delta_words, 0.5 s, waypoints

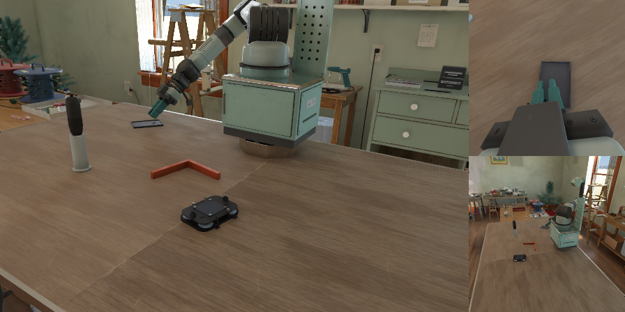R -306 370 1355, -58 69 -43, -59 0 80, 11. Camera 414, 1 37 93, 100 -3 0

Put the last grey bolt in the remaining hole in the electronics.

R down 18 away 6 cw 1
